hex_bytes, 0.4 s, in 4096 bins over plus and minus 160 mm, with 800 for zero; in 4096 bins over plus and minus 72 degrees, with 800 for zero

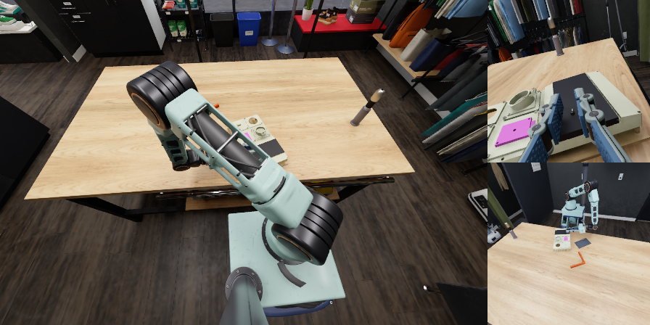R 23 582 401, 93 19 31, 31 0 -95, 21. Base. Camera 1428, 0 87 50, 100 0 0

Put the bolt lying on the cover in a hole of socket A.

7AB7F88097F2800803EA3800800800
